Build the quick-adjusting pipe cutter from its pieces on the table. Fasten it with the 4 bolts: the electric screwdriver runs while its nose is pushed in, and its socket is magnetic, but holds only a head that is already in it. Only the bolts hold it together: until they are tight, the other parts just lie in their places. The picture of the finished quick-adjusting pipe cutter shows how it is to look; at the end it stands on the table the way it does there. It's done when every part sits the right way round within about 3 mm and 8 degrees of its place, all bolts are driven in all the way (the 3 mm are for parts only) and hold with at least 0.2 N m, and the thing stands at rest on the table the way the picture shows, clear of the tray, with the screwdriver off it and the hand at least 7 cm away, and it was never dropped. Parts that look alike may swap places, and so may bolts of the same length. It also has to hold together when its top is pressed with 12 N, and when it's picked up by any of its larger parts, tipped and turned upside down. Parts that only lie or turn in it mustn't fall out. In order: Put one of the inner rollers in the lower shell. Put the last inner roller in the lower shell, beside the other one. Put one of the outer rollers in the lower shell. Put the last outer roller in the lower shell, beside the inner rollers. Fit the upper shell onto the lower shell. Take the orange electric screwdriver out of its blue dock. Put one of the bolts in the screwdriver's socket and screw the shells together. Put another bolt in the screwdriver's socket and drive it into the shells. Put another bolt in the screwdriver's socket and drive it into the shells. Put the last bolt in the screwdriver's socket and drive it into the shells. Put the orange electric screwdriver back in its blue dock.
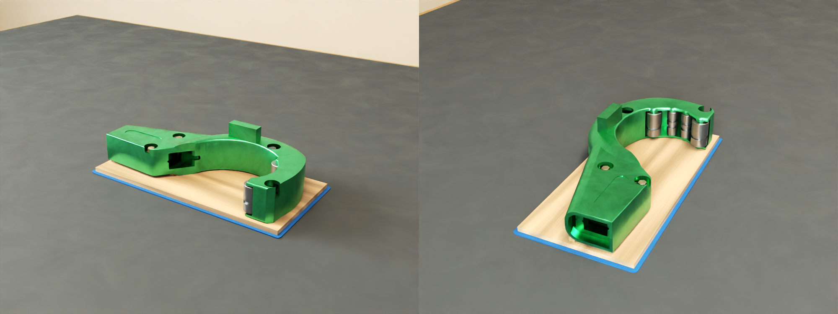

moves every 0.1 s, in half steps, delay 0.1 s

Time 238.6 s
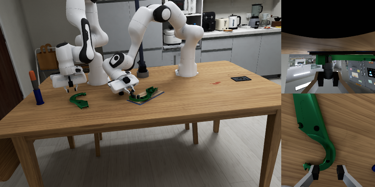C523 R387615543500600499408500462034e412471602 L481622539559553439573500569017e529511606

L498508500
L498504500500502500515
L498500500500502500507
hold
hold
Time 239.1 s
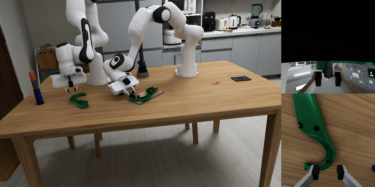C523 R387615543500600499408500462034e412471602 L481623539558553438573499568032e528511606

hold
hold
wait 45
R500502500
R500508498
R500518498
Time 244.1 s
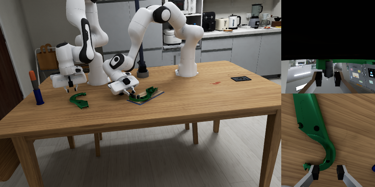C523 R387615543500600499408500462034e413472601 L481623539558553438573499568024e529511606

R502528500
R502532502
R502530500
R500526498
R498524500
